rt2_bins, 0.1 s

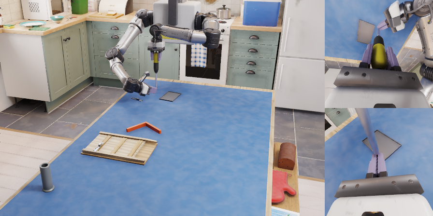R 451 -21 67, -66 66 -36, 71 71 0, 2. L 444 -8 277, 5 -1 -100, 3 -100 1, 32. Base. Camera 2425 655 877, -87 -27 -41, -30 95 0

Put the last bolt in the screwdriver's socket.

0 128 128 128 128 128 128 255 128 128 128 128 128 128 255 128 128 128
